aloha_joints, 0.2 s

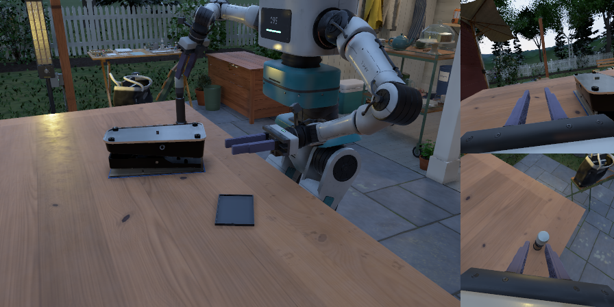R joints 112 76 -110 140 -109 103 -60, 354 -385 976, 25 -42 -87, -86 -52 1, 41. L joints 26 66 -101 130 -73 -86 117, 393 260 903, 100 0 0, 0 -100 0, 40. Torso joints 362. Base. Camera 754 1157 1282, -34 -86 -38, -93 37 0
[0.457, 1.158, -1.757, 2.264, -1.282, -1.504, 2.045, 0.31, 1.962, 1.322, -1.916, 2.452, -1.911, 1.791, -1.044, 0.32, 0.362, 0.000, 0.000, 0.000]

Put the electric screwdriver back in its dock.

[0.458, 1.159, -1.757, 2.266, -1.281, -1.503, 2.045, 0.31, 1.972, 1.161, -1.884, 2.370, -1.796, 1.803, -0.964, 0.28, 0.361, 0.000, 0.000, 0.000]
